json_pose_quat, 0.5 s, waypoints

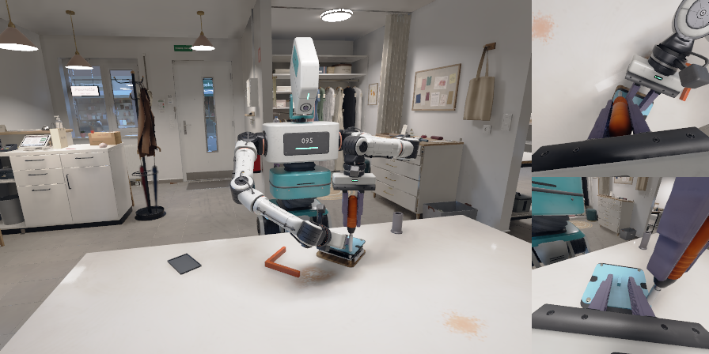R 409 44 65, -60 67 -44, 75 66 0, 35. L 475 48 159, 1 0 -100, -31 -95 -1, 31. Base. Camera 1289 -387 535, -96 17 -24, 18 98 -2
{"right": {"position": [0.409, 0.044, 0.065], "rotation": [0.484, -0.346, -0.773, -0.219], "gripper": 0.035}, "left": {"position": [0.475, 0.048, 0.159], "rotation": [0.002, -0.987, 0.160, -0.002], "gripper": 0.031}, "base": [0.000, 0.000, 0.000]}

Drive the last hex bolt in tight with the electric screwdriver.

{"right": {"position": [0.409, 0.043, 0.056], "rotation": [0.477, -0.351, -0.777, -0.214]}, "left": {"position": [0.475, 0.050, 0.151], "rotation": [0.001, -0.987, 0.160, 0.001], "gripper": 0.021}}
